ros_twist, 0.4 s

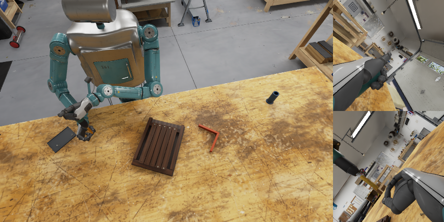R 523 -131 133, 47 86 19, 87 -48 4, 0, tips 18 40 106, 20 50 107, 6 45 63. L 526 -189 367, 9 -99 5, -99 -9 -4, 0, tips 65 -95 80, 22 -33 67, 5 -29 64. Base. Camera 965 223 961, -54 6 -84, 14 99 -3

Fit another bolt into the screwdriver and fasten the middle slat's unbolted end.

right_twist: {linear: {x: -0.011, y: -0.021, z: -0.026}, angular: {x: -0.28, y: 0.15, z: 0.14}}
right_gripper: {position: 0.000}
right_thumb: {thumb_x: -0.002, thumb_y: -0.026, thumb_z: 0.007}
right_index: {index_x: -0.004, index_y: 0.033, index_z: 0.008}
right_middle: {middle_x: 0.000, middle_y: -0.008, middle_z: 0.024}
left_twist: {linear: {x: 0.031, y: 0.060, z: -0.009}, angular: {x: -0.01, y: -0.02, z: 0.23}}
left_gripper: {position: 0.000}
left_thumb: {thumb_x: 0.000, thumb_y: 0.000, thumb_z: 0.000}
left_index: {index_x: 0.000, index_y: 0.000, index_z: 0.000}
left_middle: {middle_x: 0.000, middle_y: 0.000, middle_z: 0.000}
cmd_vel: {linear: {x: 0.000, y: 0.000}, angular: {z: 0.000}}
